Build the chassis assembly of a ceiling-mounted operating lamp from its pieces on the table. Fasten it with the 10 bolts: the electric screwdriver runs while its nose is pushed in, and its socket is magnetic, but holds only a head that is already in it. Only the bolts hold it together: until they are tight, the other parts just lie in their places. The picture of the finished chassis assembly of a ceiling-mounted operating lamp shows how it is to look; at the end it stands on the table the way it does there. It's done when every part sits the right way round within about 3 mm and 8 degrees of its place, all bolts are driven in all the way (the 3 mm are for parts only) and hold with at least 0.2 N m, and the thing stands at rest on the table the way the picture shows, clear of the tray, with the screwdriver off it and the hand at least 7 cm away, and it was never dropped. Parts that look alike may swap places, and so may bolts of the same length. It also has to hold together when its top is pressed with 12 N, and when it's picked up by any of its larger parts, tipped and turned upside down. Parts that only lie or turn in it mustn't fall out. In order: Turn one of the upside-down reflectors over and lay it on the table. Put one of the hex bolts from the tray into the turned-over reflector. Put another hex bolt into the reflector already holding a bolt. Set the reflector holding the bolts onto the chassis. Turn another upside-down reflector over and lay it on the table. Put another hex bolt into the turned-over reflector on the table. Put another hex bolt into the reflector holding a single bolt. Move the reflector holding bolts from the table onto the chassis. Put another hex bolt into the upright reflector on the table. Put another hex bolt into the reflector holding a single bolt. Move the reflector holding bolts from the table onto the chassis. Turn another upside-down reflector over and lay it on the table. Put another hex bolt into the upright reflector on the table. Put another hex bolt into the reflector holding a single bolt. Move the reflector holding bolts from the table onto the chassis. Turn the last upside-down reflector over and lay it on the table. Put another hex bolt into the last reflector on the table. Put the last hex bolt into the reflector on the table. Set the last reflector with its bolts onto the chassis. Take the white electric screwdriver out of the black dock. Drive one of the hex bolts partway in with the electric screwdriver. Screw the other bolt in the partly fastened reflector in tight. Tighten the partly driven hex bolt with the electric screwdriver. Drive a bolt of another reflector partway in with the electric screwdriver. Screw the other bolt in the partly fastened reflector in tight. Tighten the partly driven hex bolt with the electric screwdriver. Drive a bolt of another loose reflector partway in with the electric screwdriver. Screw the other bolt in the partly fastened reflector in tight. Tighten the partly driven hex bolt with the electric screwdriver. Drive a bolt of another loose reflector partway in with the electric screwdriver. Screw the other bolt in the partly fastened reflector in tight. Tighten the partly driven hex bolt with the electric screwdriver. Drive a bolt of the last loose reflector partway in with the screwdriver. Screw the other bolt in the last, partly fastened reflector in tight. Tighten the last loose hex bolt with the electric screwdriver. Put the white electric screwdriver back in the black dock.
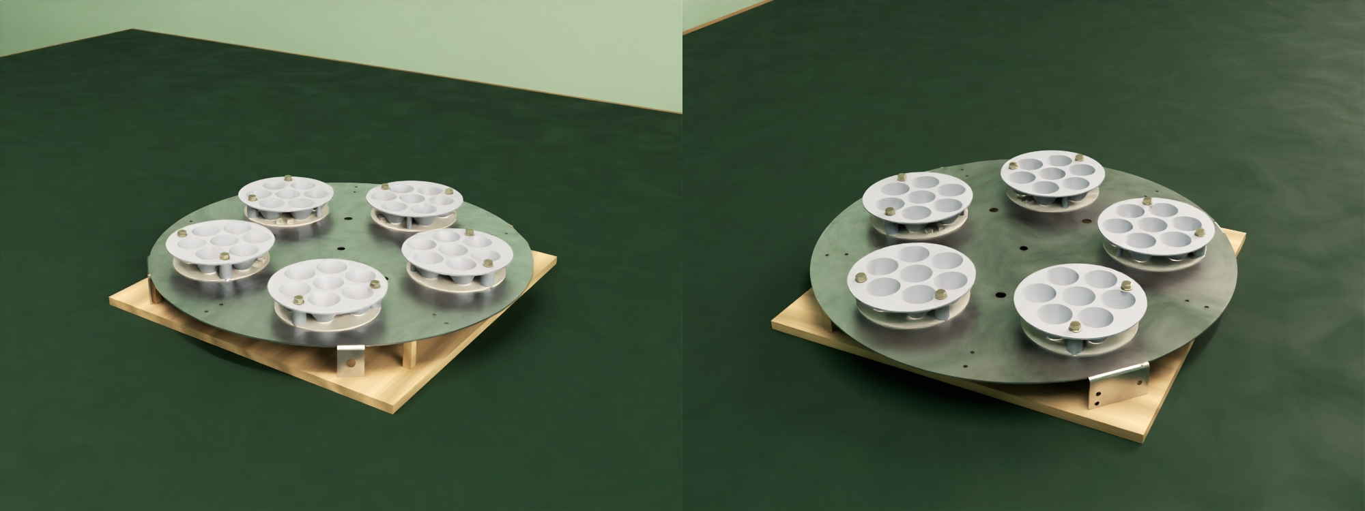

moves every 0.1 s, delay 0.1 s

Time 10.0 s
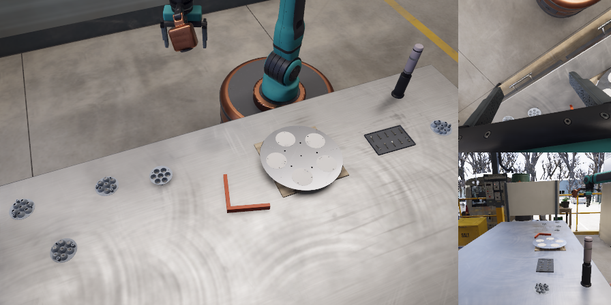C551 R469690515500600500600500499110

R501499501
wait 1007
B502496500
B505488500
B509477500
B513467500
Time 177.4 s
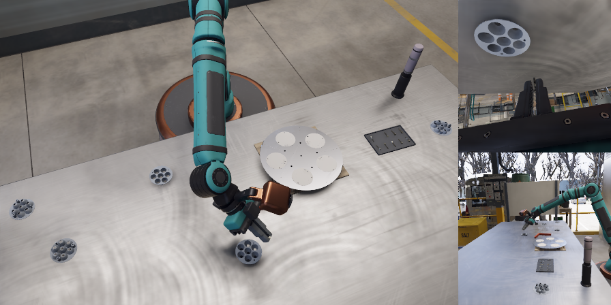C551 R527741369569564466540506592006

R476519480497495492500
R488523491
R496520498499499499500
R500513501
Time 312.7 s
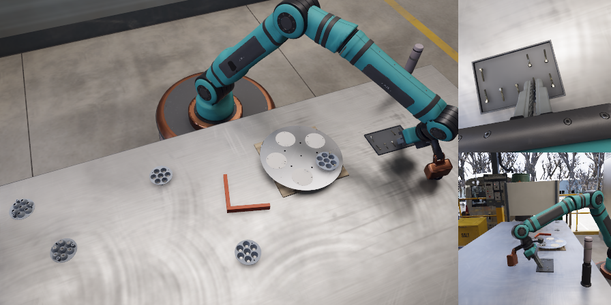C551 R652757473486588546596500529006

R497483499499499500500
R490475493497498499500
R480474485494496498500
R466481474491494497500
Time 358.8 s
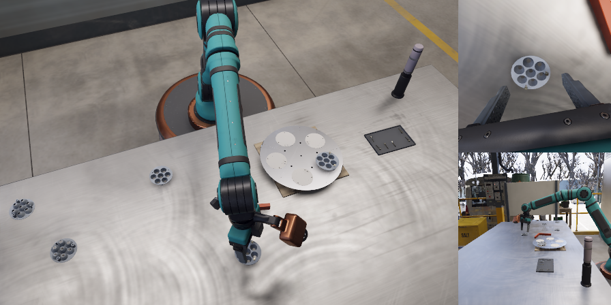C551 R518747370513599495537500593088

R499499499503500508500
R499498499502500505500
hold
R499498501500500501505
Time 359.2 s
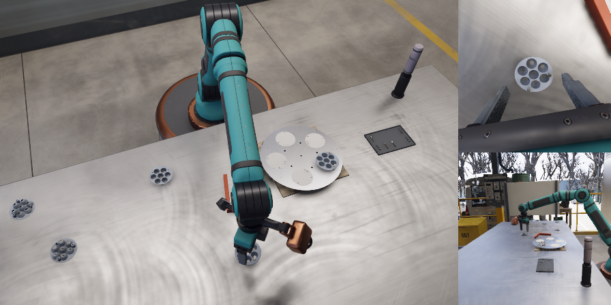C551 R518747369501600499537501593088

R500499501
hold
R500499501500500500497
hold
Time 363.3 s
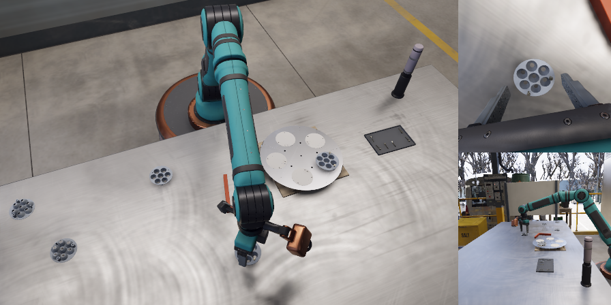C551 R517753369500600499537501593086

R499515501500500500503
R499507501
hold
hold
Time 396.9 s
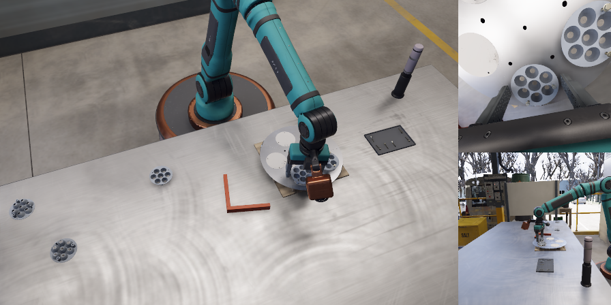C551 R561749432498600500600502500086

R507467505501499500487
R523473513505495500500
R541485520508492500481
R555498526511490500500
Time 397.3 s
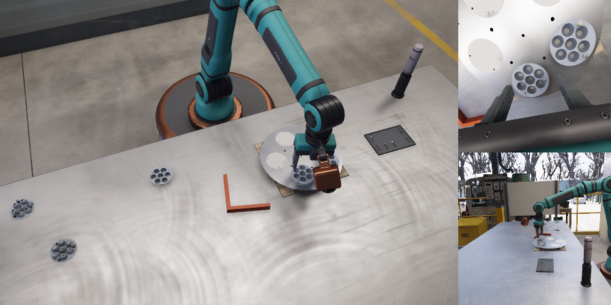C551 R569740435497600505600502505065

R559502529512489500490
R558503530513489500500
R558503530513489501491
R557503530512489501500
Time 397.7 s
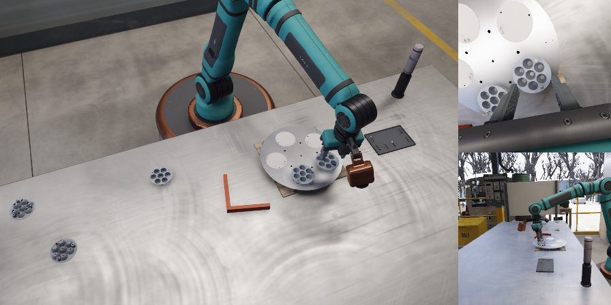C551 R589741445495598519598502519046

R558504530512489501491
R557504530512490502500
R557503529513490502491
R557502529512490503500
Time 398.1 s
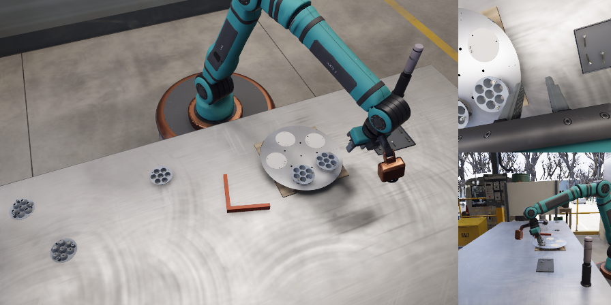C551 R610743456488594531595501532028

R556503528512489503495
R550509525510491503500
R540516520508493502500
R524522513506496501500
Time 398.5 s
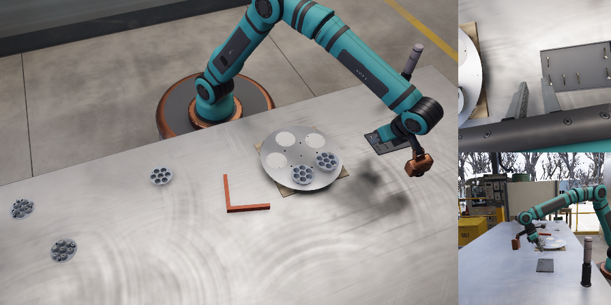C551 R628746465480589541590500543023

R510523507
R502518503
R500509501500500500500
R500503501
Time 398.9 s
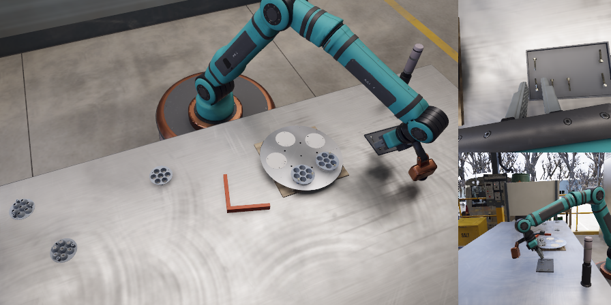C551 R631753466479588543590499544023

R500501501
hold
hold
R499499500
hold
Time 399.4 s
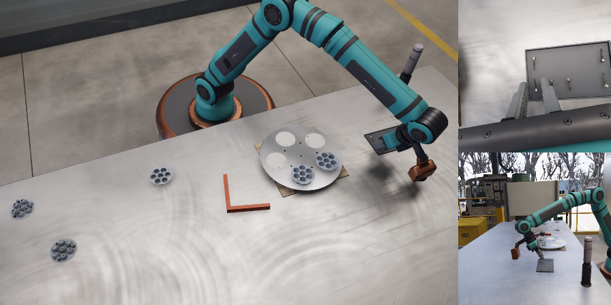C551 R631754466479588543590500544023

hold
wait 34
R499498501500500500489
R500500501
R500502501500501500500
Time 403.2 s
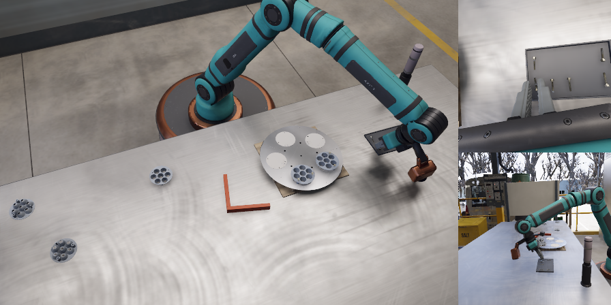C551 R631754466479588543590500544012

R500503501500502500500
R500503501
R500501501500499500500
R500500502500495500500
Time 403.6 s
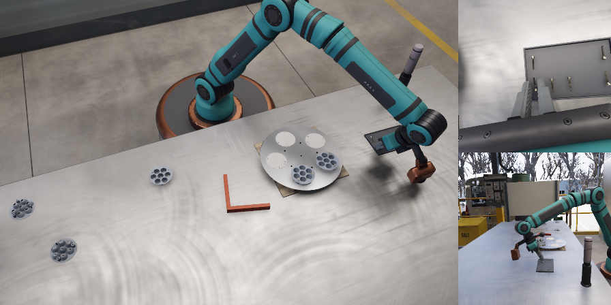C551 R631755466480588544590500543012

R501499502500493500500
R501499503500492499500
R501499502500494499500
R500500502
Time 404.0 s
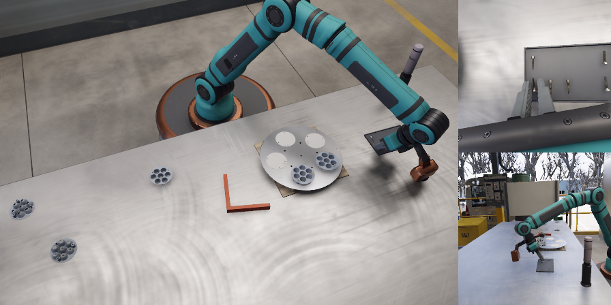C551 R632756467476588542586499551012

R499501501
R499502501
R499502501
hold
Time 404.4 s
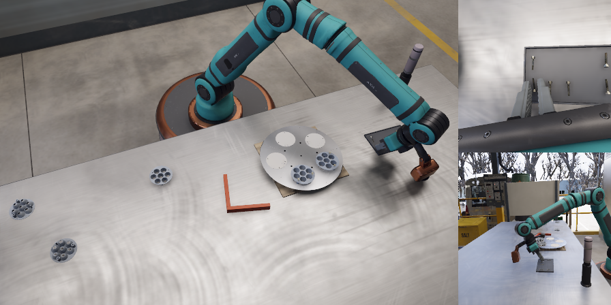C551 R632757467476588542586499552012

R499500501499500500488
hold
hold
hold
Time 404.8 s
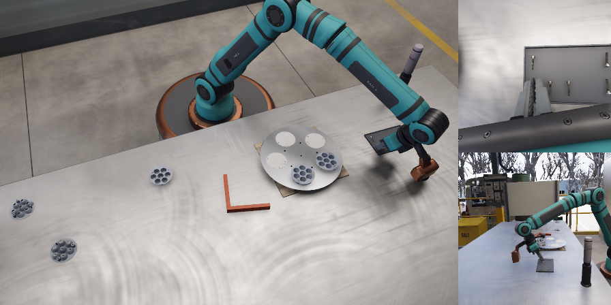C551 R632757467476588541586500552006

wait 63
R499496501
R499490501
R495481500499501500500
R488473499497503499500
R475472497495507497500
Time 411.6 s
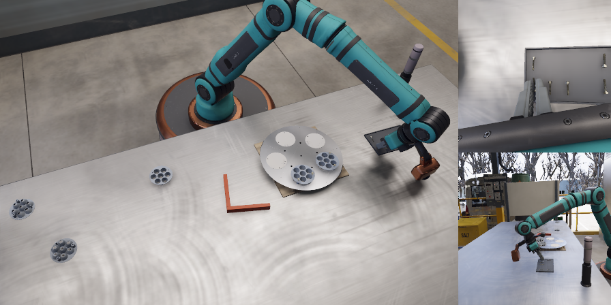C551 R631753467476588540586500551006

R460477494492512496500
R449484492489516495500
R443489490487517495500
R441490490486517495500
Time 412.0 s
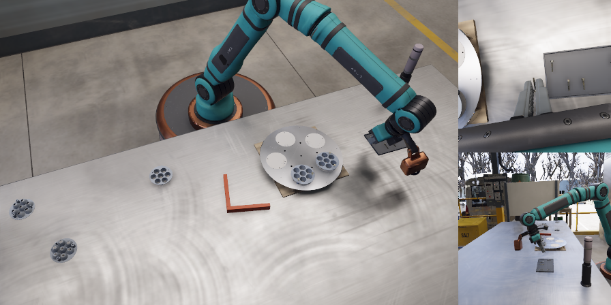C551 R617746464486593534593500537006

R440490490486518496500
R439489490486518497500
R439488490486518498500
R439489490485517499500
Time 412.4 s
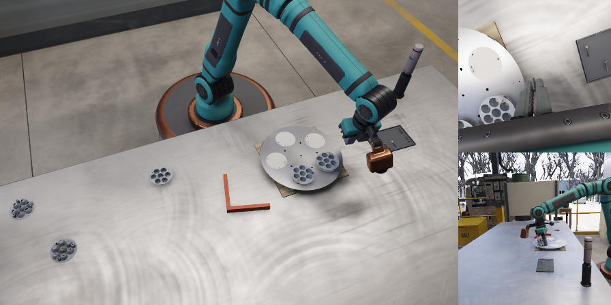C551 R596743460498598520599499516006

R439490490485517500500
R438491490485517501500
R438492490486518502500
R437492490486518502500
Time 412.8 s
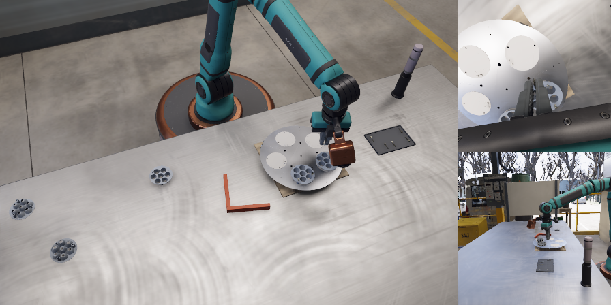C551 R574740456501600503600499494006

R437493490486518503500
R436493490486518504500
R436494490486518505500
R436495490486518506500
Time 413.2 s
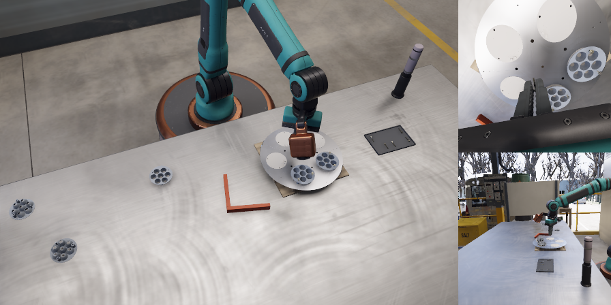C551 R552738452497599487596499472006

R435496490487517507500
R435497490487518507500
R435498490488518508500
R436498490488518509500
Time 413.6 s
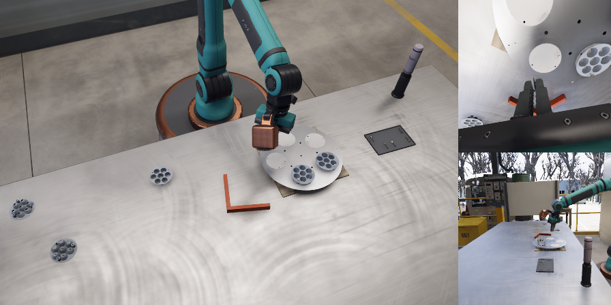C551 R529737448486595473587499451006

R435499491489518510500
R435501491489518510500
R435503492489518510500
R434503492490518511500
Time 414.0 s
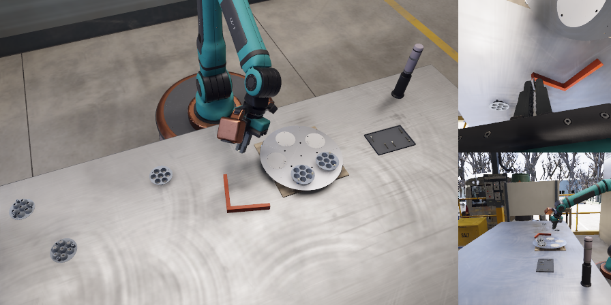C551 R506737445470589465575499433006

R434503492490518512500
R434503492491518512500
R434503493492518513500
R434503494493518513500
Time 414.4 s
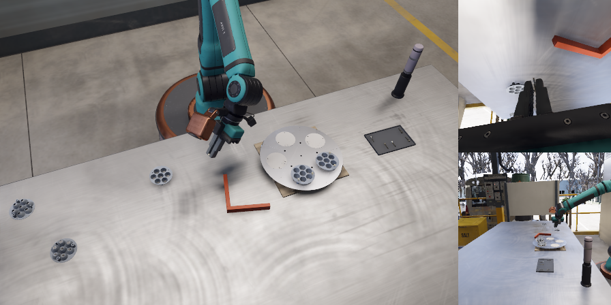C551 R486739442454581464561499420006

R434503494493518514500
R434502494494518514500
R435502494495519514500
R440505494496517514500
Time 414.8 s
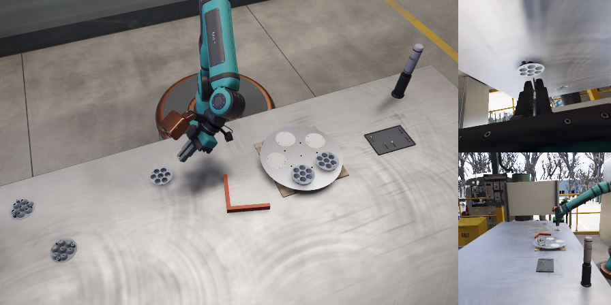C551 R460741439433568471539499408006

R450511495497515512500
R464517497498510509500
R480521498499506505500
R492520499
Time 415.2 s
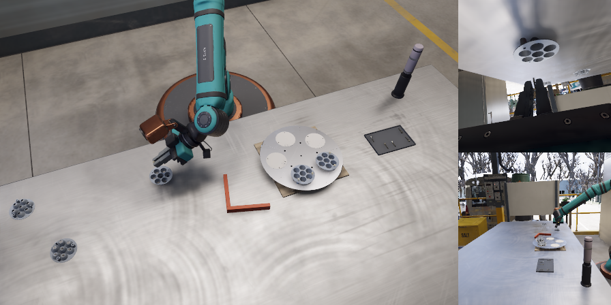C551 R443745438421559481524500403006

R499514500
R501507501
hold
R500501501
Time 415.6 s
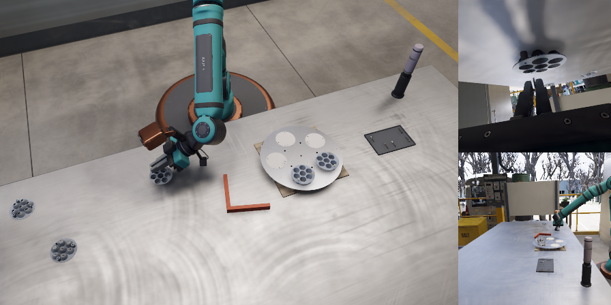C551 R442750438420558482522500403006

R500500501
hold
hold
hold
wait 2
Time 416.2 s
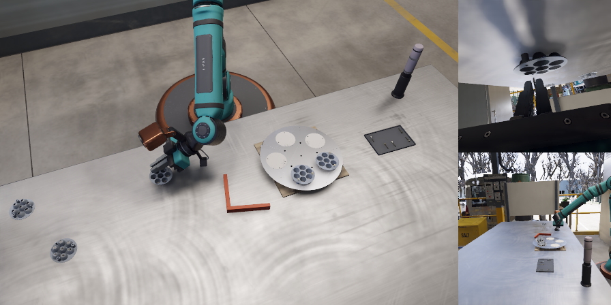C551 R442751438420558482522500403006

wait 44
R501500501
R501501501
hold
R500501501
R500501501
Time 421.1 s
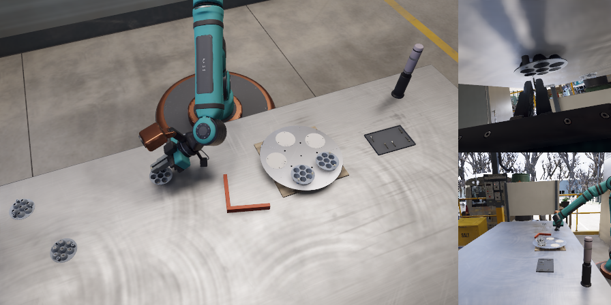C551 R442751438420558482522500403006

R500502501
R500502500
R500502500
hold
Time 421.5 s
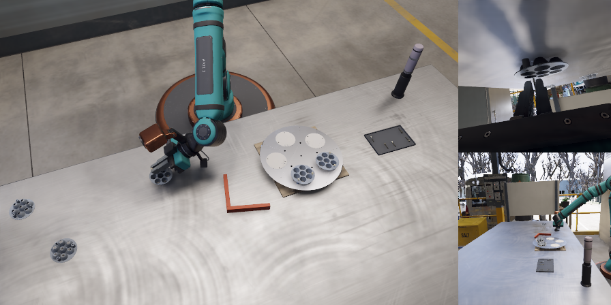C551 R442752438420558482522500403006

hold
hold
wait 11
R500499501500500501515
R500499501500500501508
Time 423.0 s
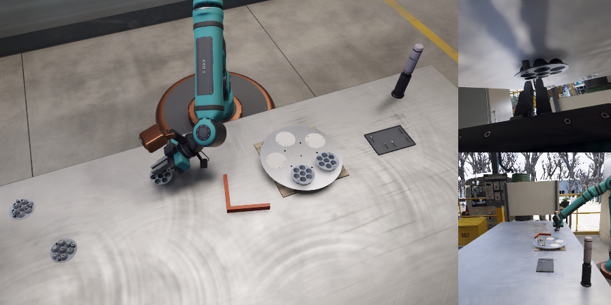C551 R442753438420558482522500403008

hold
hold
hold
hold
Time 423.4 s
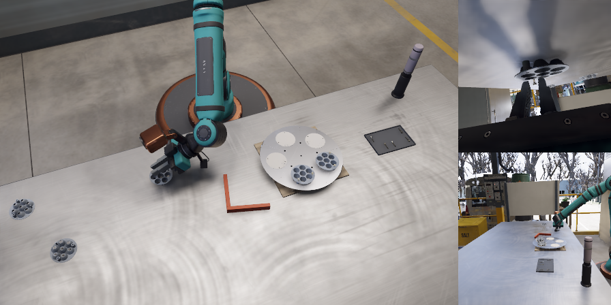C551 R442753438420557482522500403014

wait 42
R500495501
R500489501
R505481502500499499500
R512475503501498498500
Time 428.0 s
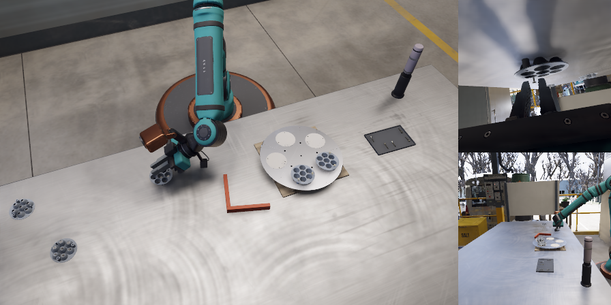C551 R442751438420557482522500403014

R527478505501495495500
R543486508502491492500
R557495510503488489500
R563499511504486488500
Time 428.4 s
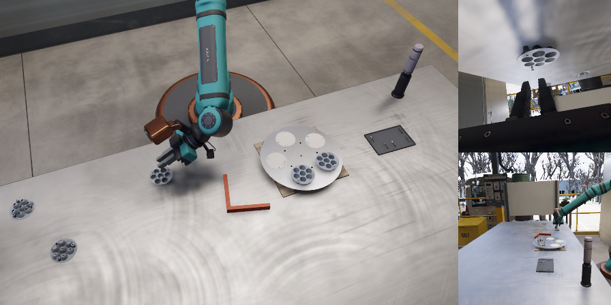C551 R453744440425563477530500404014

R565501511505486488504
R565501511505486488500
R564501511505486488500
R564501512506486488497
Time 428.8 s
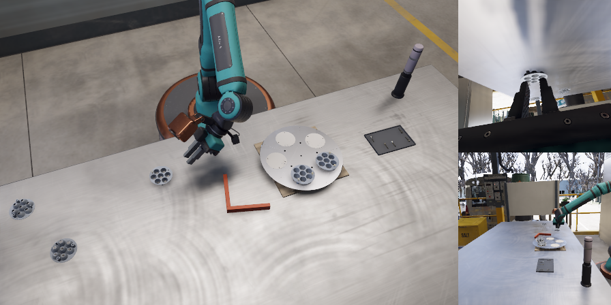C551 R476745443439573470545501411018

R565501513506486488500
R566502513507487488500
R566501513508487489500
R566501513508486489500
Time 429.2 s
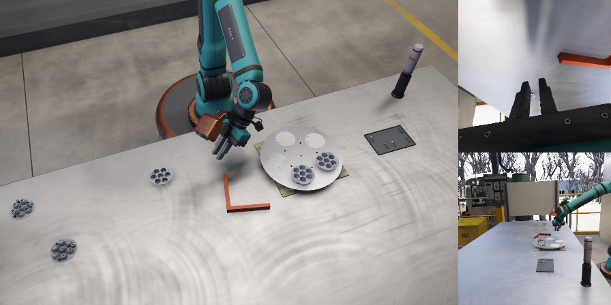C551 R496745447453582467558500419015

R565501514508486489500
R564501514509486489500
R564501514509486490505
R565501513510486491500
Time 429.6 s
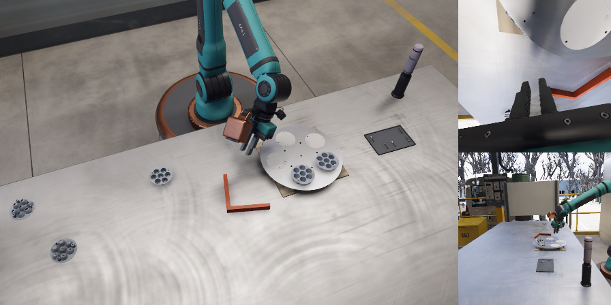C551 R522746452471591469573500431017

R565500514510487491500
R565499515511487491500
R565499515511487492500
R564499515511486492500
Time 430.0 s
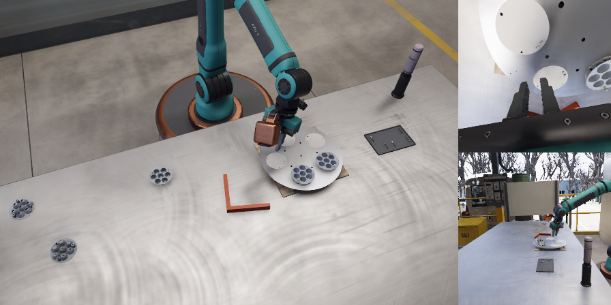C551 R545746457484596477583501444020

R563499516511486493503
R563499516511486493500
R563499517512487493496
R563499516512487494500
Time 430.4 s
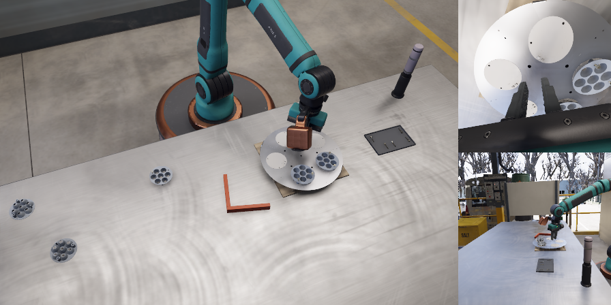C551 R568746463494599488591500459023

R562499516512487495500
R562498516512486495500
R562499516513486495500
R562498516513487496500
